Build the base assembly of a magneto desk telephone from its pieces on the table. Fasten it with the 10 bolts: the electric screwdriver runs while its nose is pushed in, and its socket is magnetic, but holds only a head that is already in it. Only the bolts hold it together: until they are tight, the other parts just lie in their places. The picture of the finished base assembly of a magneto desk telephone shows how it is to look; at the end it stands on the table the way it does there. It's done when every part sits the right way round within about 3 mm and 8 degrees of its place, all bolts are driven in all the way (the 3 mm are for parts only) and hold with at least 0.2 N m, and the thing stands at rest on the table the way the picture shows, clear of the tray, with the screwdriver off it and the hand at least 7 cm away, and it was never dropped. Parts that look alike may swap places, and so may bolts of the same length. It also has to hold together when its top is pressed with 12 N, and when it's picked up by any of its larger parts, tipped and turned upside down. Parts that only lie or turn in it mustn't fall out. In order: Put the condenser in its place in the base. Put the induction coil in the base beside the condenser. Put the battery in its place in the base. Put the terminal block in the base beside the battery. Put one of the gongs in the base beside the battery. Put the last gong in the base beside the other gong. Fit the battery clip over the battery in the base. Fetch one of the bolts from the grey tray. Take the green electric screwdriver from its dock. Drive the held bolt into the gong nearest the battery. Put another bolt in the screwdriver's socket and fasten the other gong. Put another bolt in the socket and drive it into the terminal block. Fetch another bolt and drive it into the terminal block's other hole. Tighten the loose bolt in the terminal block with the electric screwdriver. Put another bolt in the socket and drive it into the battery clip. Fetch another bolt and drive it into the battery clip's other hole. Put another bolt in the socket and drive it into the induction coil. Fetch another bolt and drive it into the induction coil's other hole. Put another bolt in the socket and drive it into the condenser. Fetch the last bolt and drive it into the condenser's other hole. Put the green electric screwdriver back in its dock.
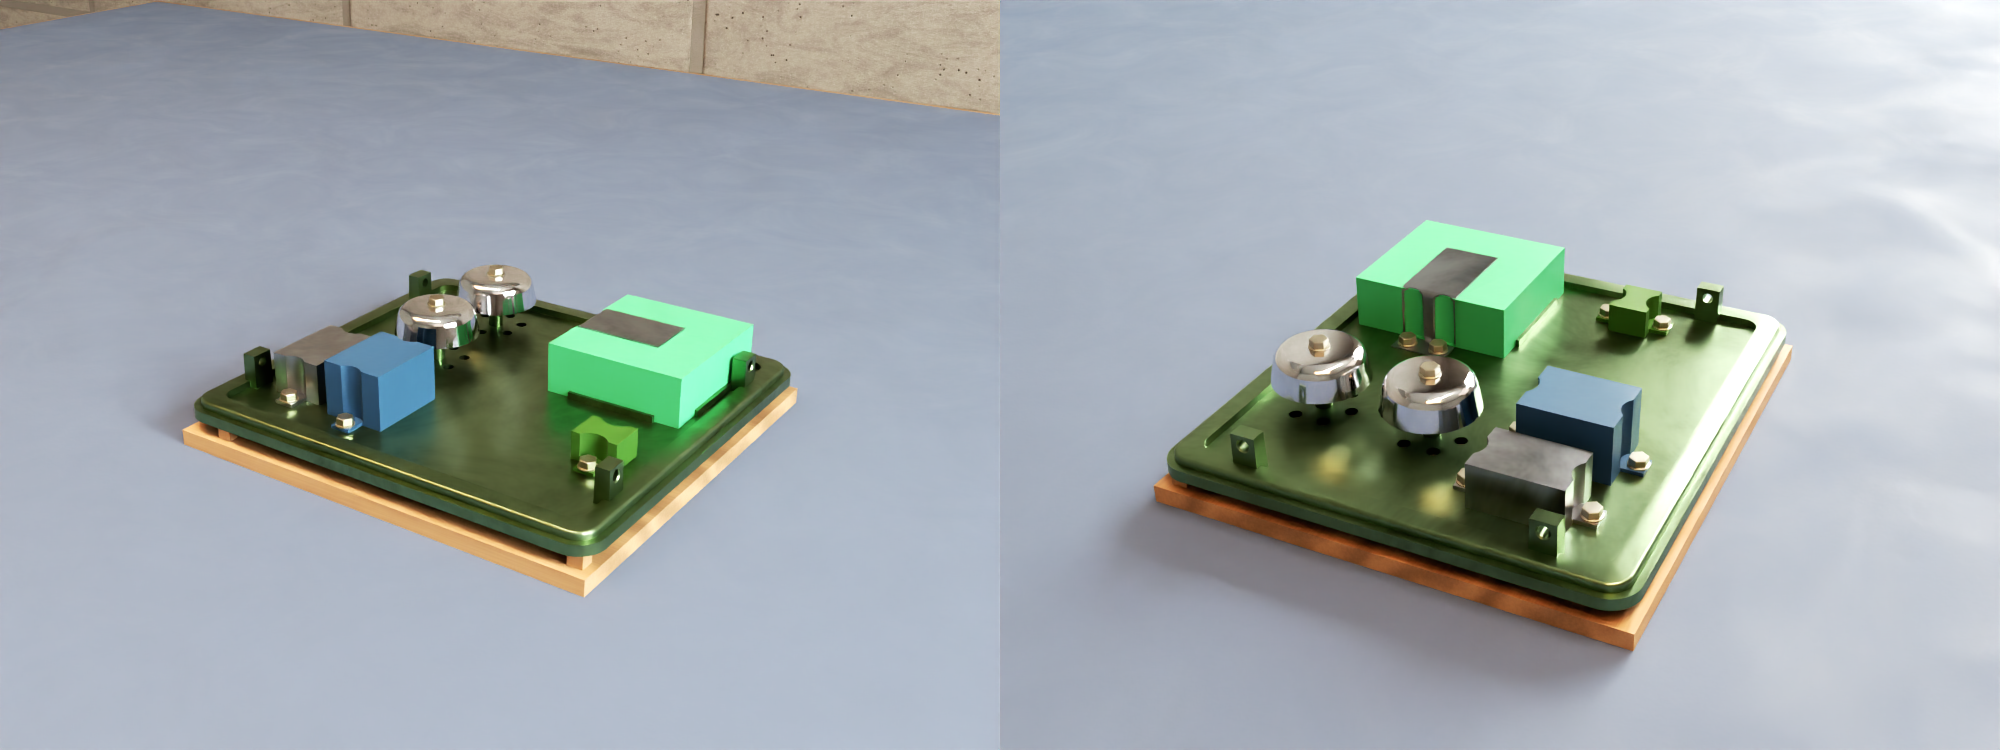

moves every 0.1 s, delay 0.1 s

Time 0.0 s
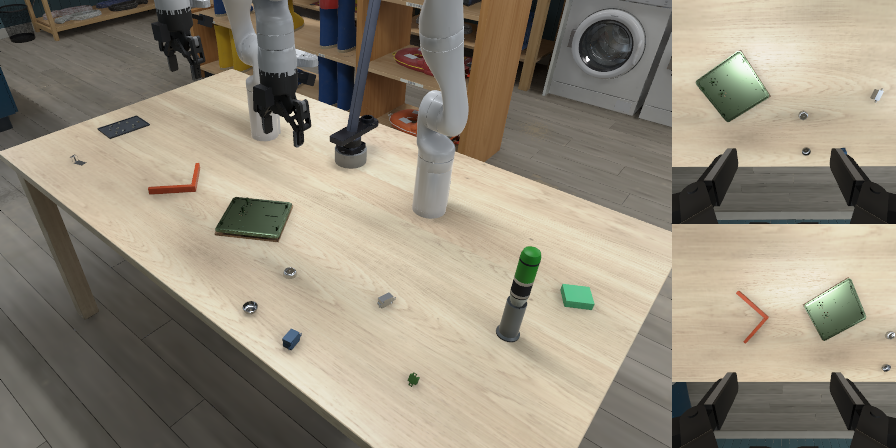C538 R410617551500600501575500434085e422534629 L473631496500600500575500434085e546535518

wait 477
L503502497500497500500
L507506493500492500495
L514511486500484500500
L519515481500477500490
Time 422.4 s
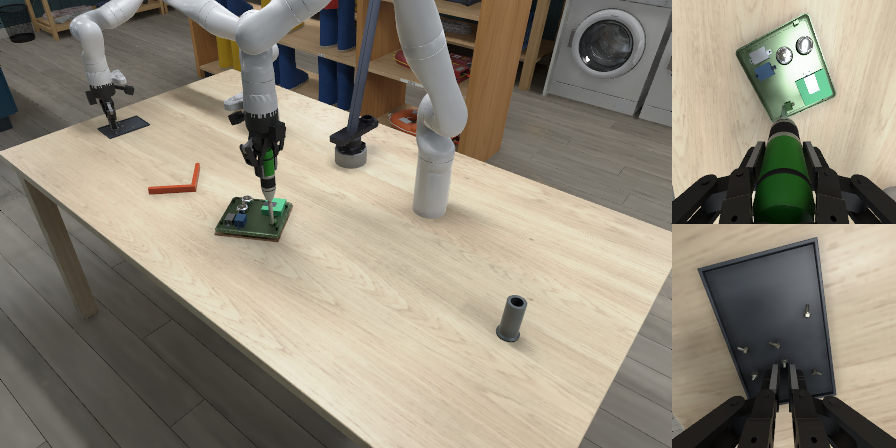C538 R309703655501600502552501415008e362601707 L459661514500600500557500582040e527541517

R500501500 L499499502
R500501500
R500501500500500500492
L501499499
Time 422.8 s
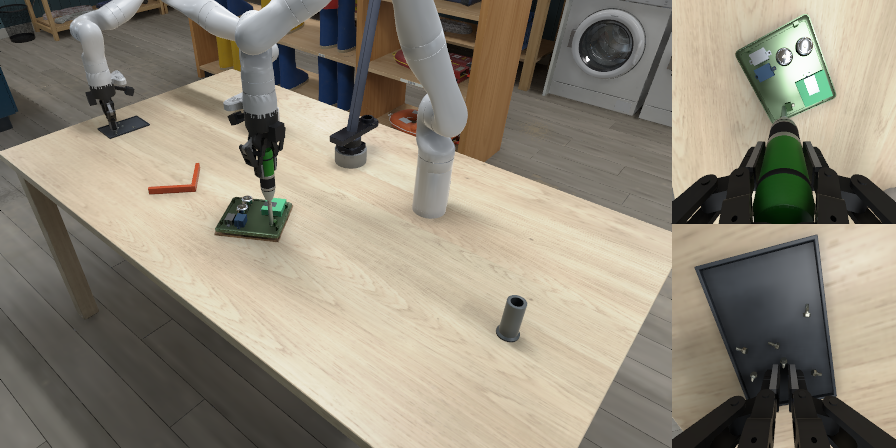C538 R309703655501600502552501415008e362601707 L459661514500600500557500582040e527541517

L501499498
L501499498
L501499499
L502499500
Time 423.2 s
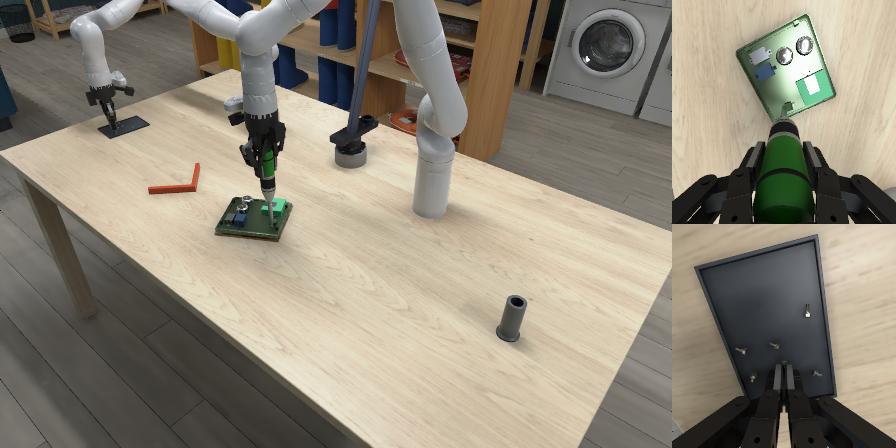C538 R309703655501600502552501415002e362601707 L459661514500600500557500582040e527541516

hold
hold
L500500500
hold
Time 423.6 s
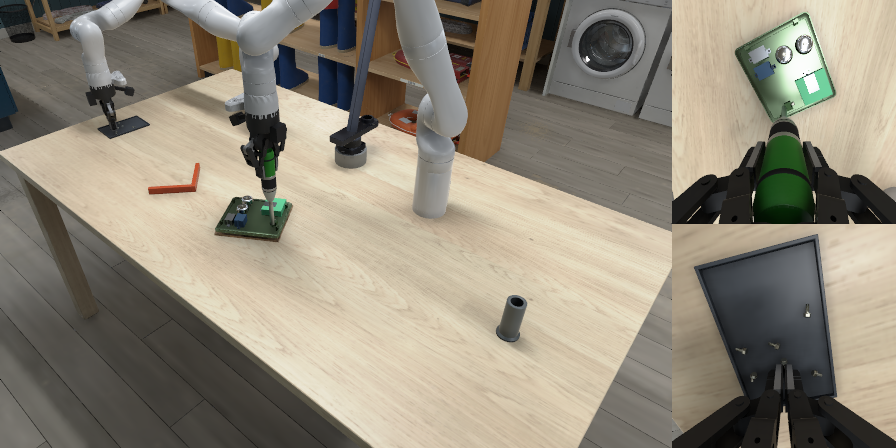C538 R309703655501600502552501415002e362601707 L460661514500600500557500582040e527540517

L500501500
hold
hold
hold
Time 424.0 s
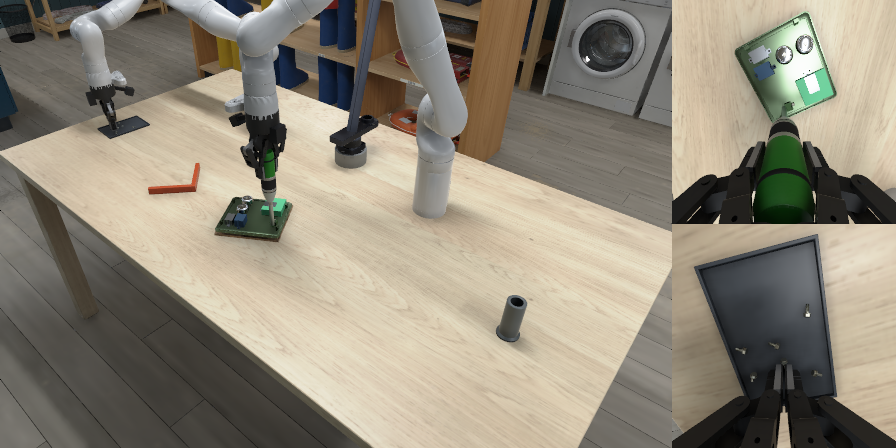C538 R309703655501600502552501415002e362601707 L459662514500600500557500582040e527541516

hold
Re504449467
hold
hold
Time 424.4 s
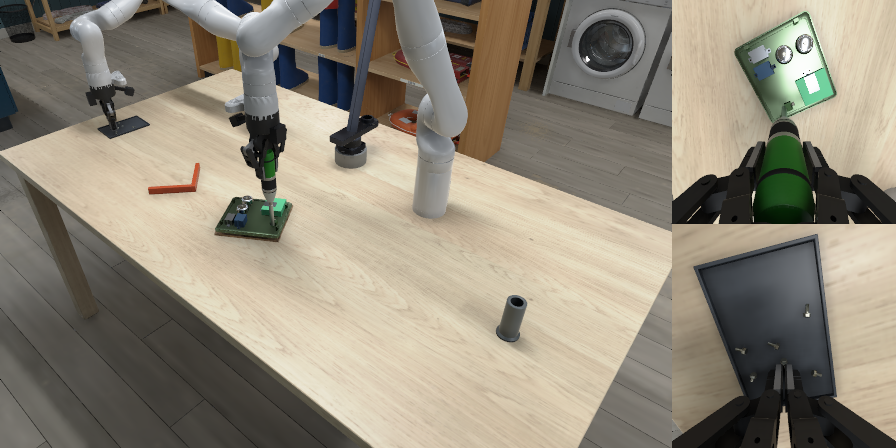C538 R309703655501600502553501415002e362596704 L459662514500600500557500582040e527541516

hold
hold
hold
hold
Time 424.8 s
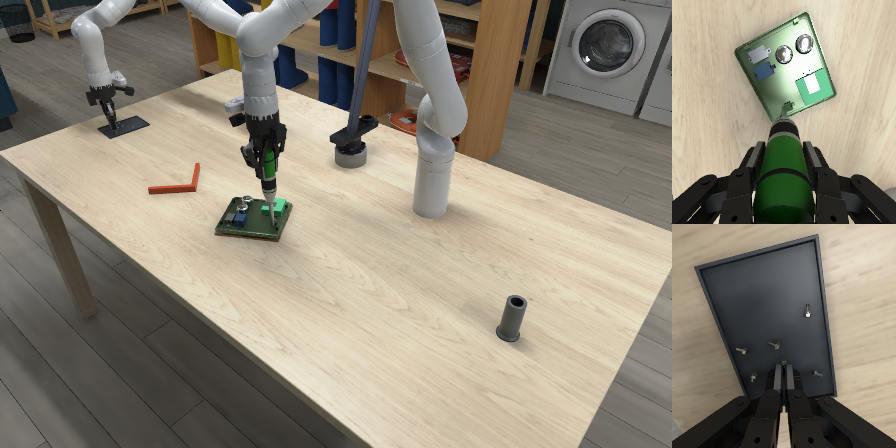C538 R309703655501600501552501415002e363588699 L459662514500600500557500582040e527541516

hold
hold
hold
hold
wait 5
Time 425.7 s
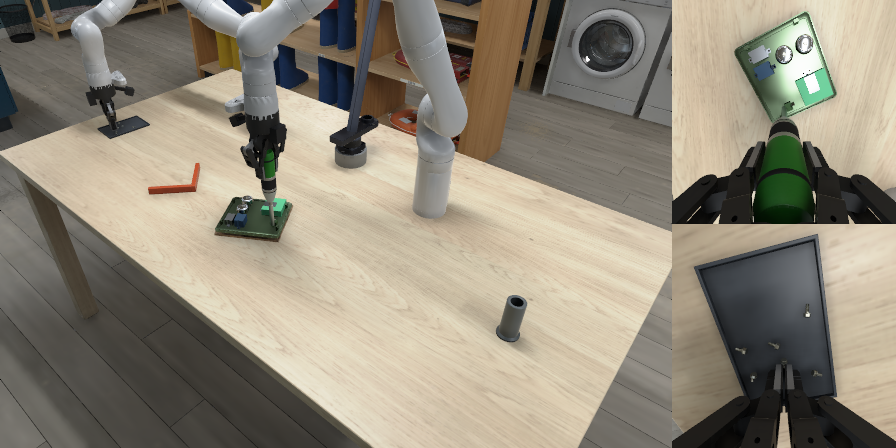C538 R309703655501600501552501415002e363588699 L459662514500600500557500582040e527541516

hold
hold
hold
hold
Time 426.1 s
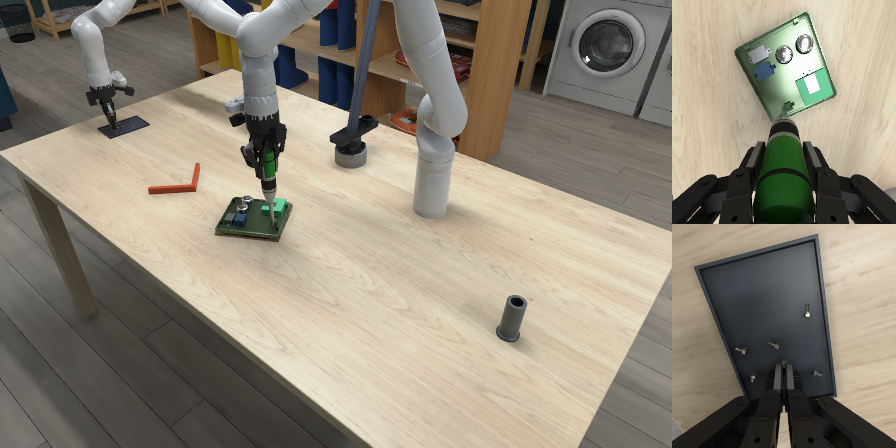C538 R309703655501600501552501415002e363588699 L459662514500600500557500582040e527541516

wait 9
L500500500
hold
L500500500
hold
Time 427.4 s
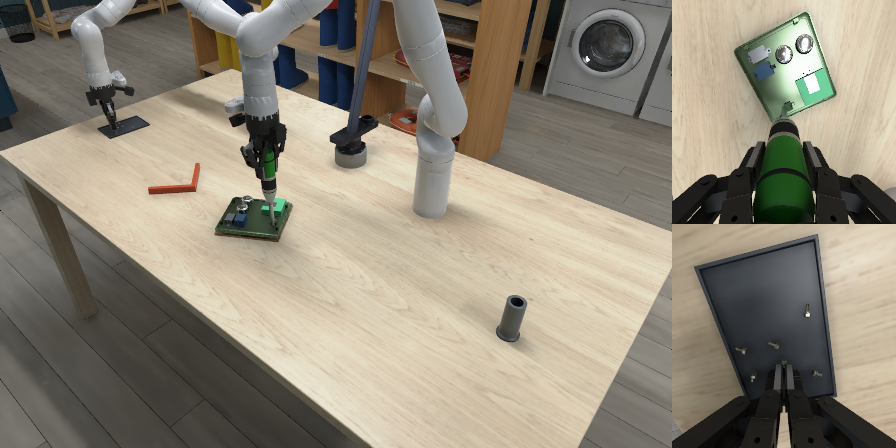C538 R309703655501600502552501415002e363588699 L459662514500600500557500582040e527541516

hold
hold
hold
hold
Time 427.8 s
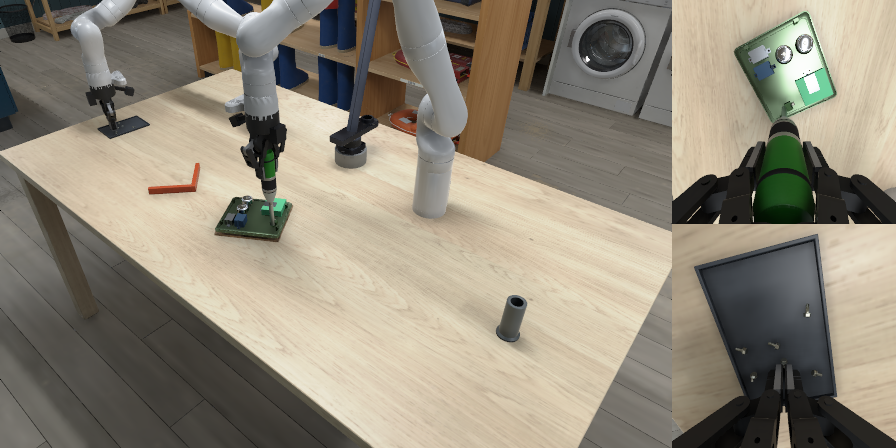C538 R309703655501600502552501415002e363588699 L459662514500600500557500582040e527541516

hold
hold
hold
hold
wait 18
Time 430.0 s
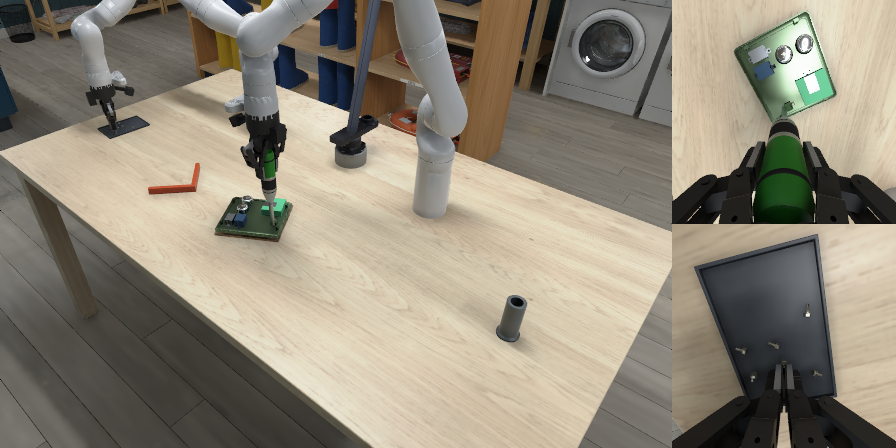C538 R309703655501600502552501415002e363588699 L459662514500600500557500582040e527541516

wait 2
R500498500 L500501500
R502492499 L500502500
R505486495500501499500 L500504499
R514487484501503495500 L500505499
R523491473501504491500 L500505499
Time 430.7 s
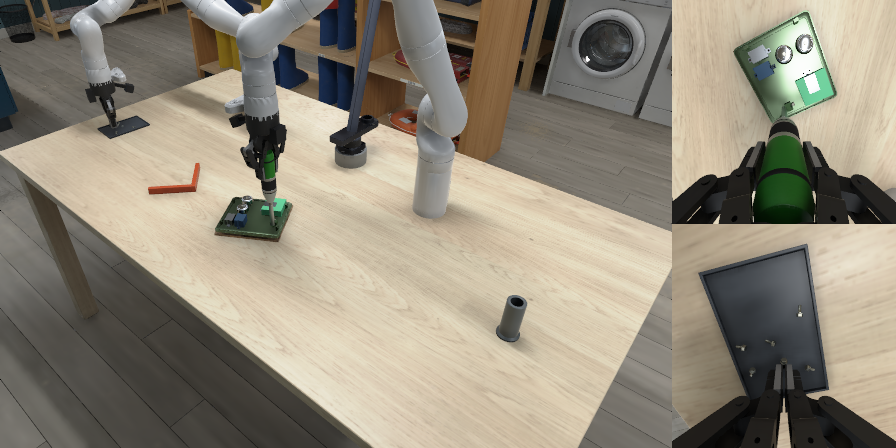C538 R310699653502600502551501414002e364586699 L459662514500600500557500582040e526541516

R531494465502505488500
R534494463503506487500
R536495460503507486500
R536495460503507486500
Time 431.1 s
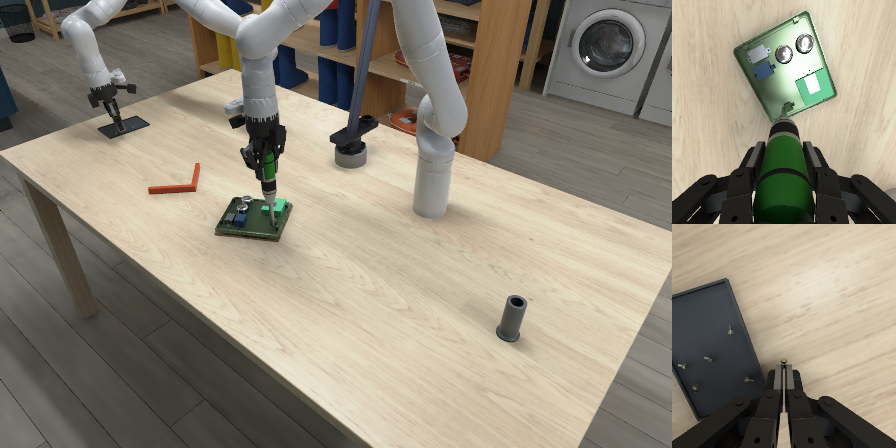C538 R323697639518598504544495410002e359584689 L459663514500600501557500582040e526541516

R537495461502507485500
R538495460502506485500 L500503500
R536495460502506486500e485512475
R536495460502506486500
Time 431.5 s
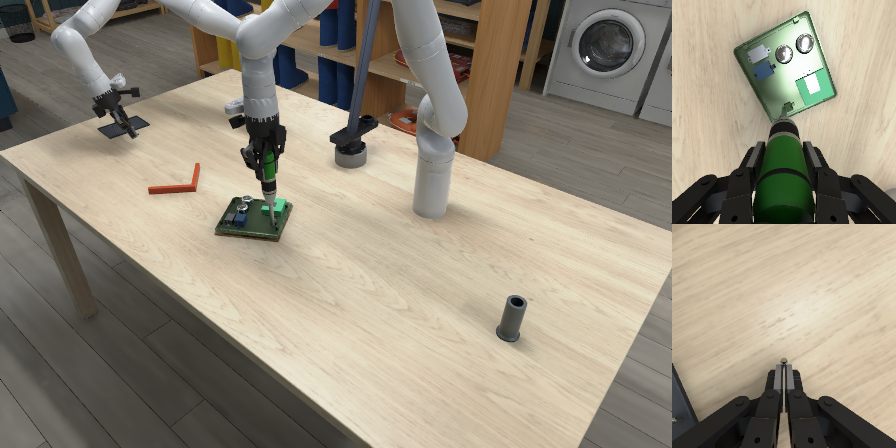C538 R339694622538592505534491406002e353585676 L459663514500600501557500582040e526541516

R537495460502507486500
R537494459502507486500 L501504500
R536494460502507486500
R535495460502507486500
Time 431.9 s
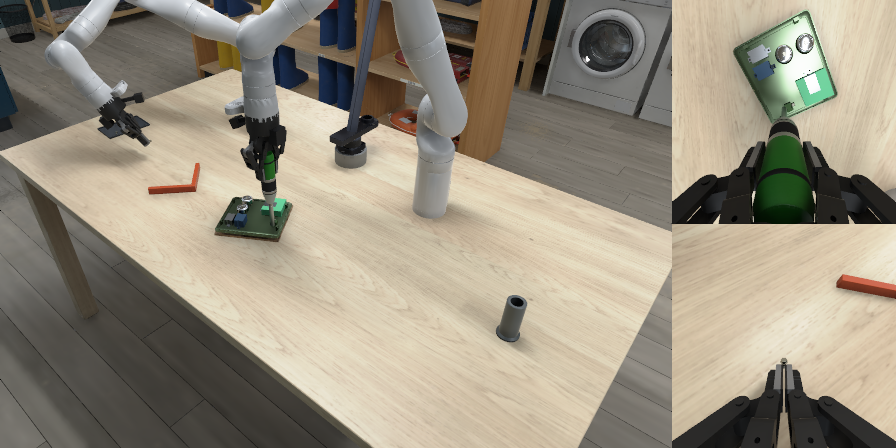C538 R354692605556583503522489403002e347590665 L459663514500600500557500582040e526541516

R535494460502507486500
R536494459502506486500
R536494460502506487500
R536495460502507487500
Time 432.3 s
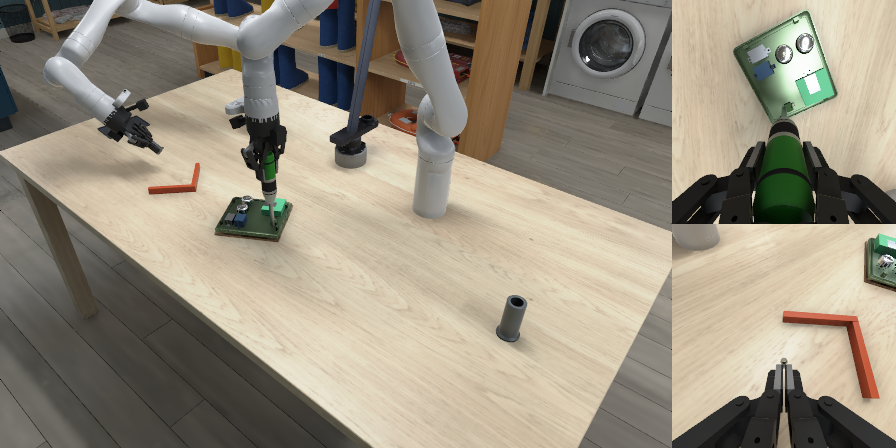C538 R367689590569572500512489401002e343597654 L459663514500600500557500582040e526541516

R535495460501507486500
R535494460501507486500 L500504500
R535495461502507486500
R535495460502507487500
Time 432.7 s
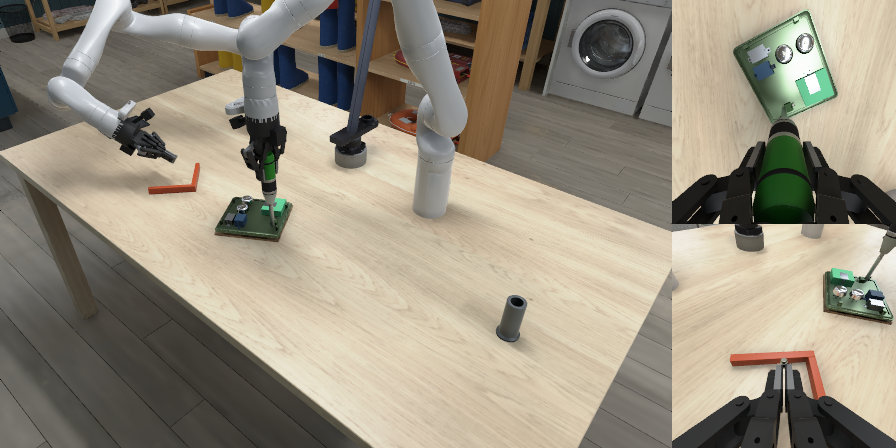C538 R382687573582558495501491400002e340605644 L459663514500600500557500582040e526541516

R535496460502507487500 L500503499
R533495461502507487500
R531495464502507488500
R528495467501507489500
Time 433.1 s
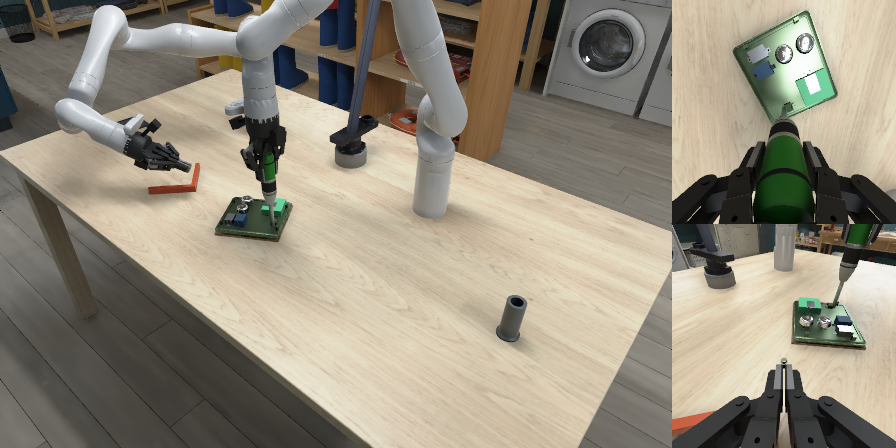C538 R398684554591539489489496401002e338615633 L459663514500600501557499582040e526541516

R523495472501505491500 L501503500
R518497479501504493500
R512498485500503495500
R508499491500503497500
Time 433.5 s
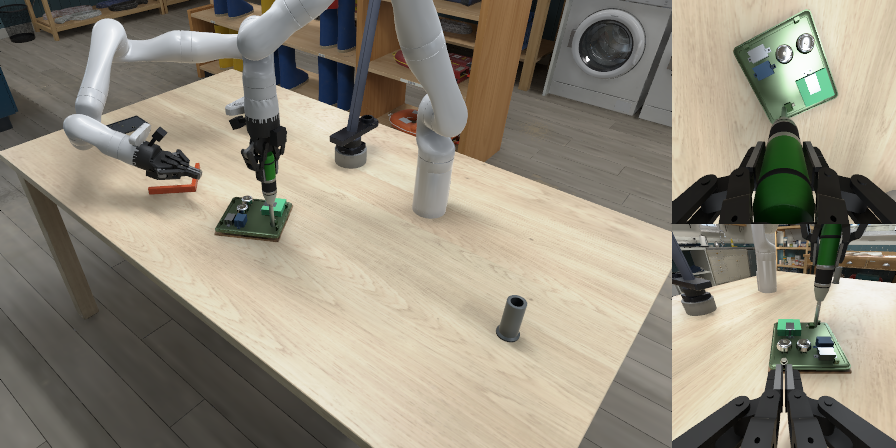C538 R407683544594528483483500402002e338622627 L459663514500600500557500582040e526541516

hold
R501500499
R499500500500500500500
R500500500
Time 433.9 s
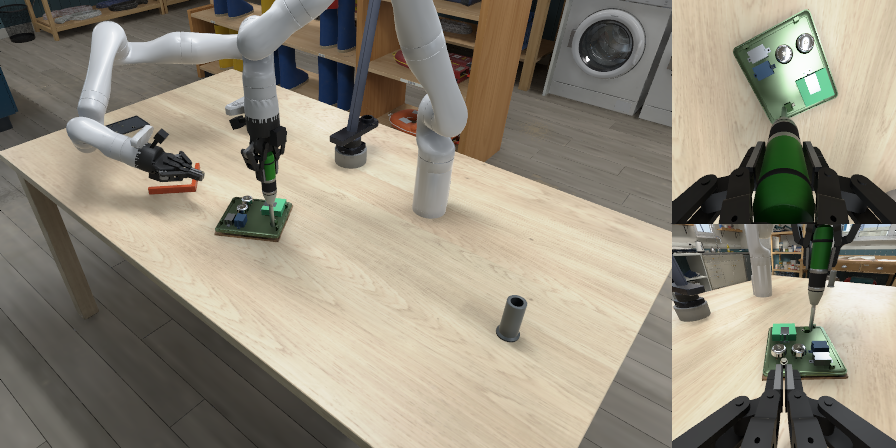C538 R409683542595527481481500402002e337624626 L459663514500600500557500582040e526541516

L500502500
L500500500
L500499500
L500499500
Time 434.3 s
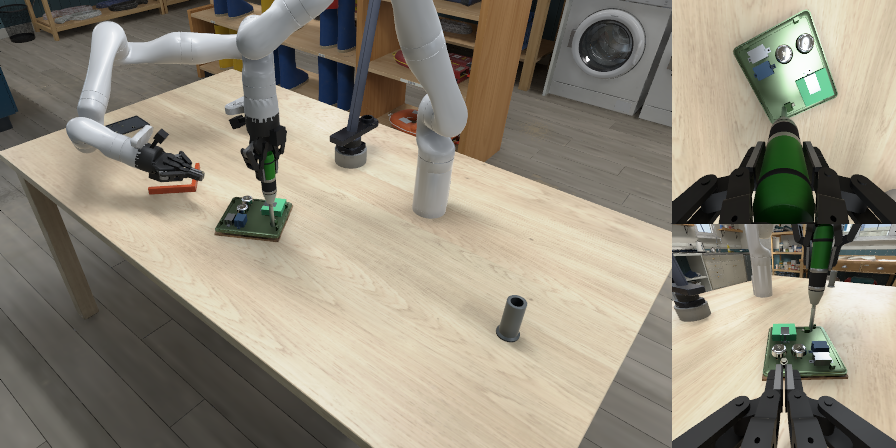C538 R409683542595526482481501402002e337624626 L459663514500600500557500582040e526541516

hold
hold
hold
hold
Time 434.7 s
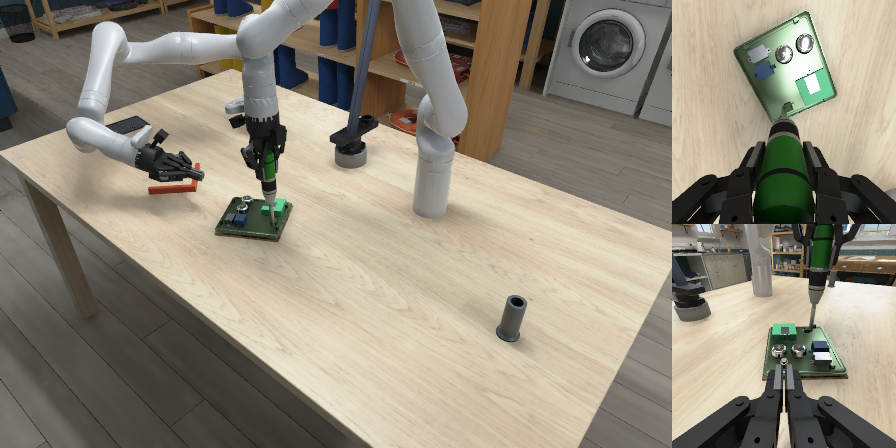C538 R409683542595526482481501402002e337624626 L459663514500600500557500582040e526541516

hold
hold
hold
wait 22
L500500499500497500500
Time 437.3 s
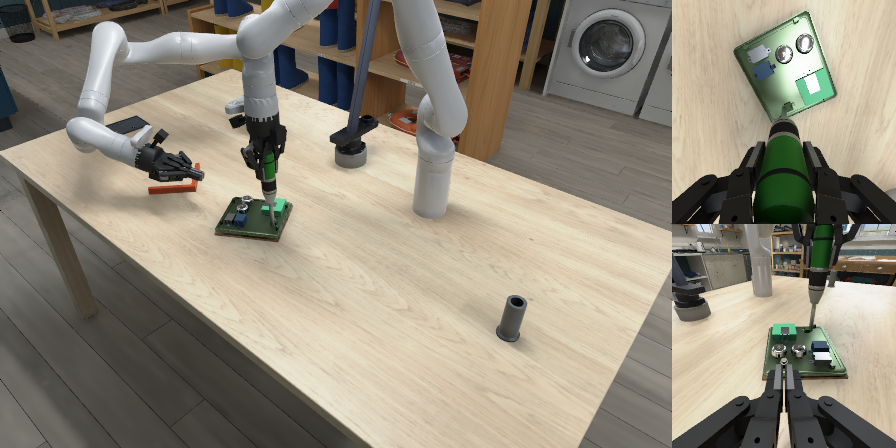C538 R409683542595527482481501402002e337624626 L459663514500600500557500582040e526541516

L500499499500496500500
L500499500499497500500
L500498500
L500497500
